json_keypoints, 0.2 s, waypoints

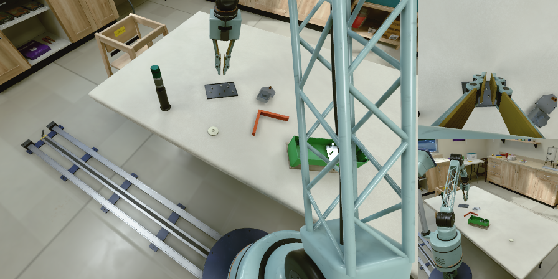R 847 187 70, 0 0 -100, 2 -100 0, 12. Base. Head 2 57. Camera 50 213 664, 55 2 -84, 4 -100 0
{"arm": {"points": [847.6, 187.0, 190.0, 846.8, 202.9, 70.1, 847.4, 171.1, 70.0]}, "base": [0.0, 0.0, 0.000], "head": [0.043, 0.989]}

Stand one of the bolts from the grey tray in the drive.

{"arm": {"points": [844.0, 184.4, 188.7, 834.1, 202.8, 69.5, 833.3, 171.1, 68.8]}, "base": [0.0, 0.1, 0.000]}
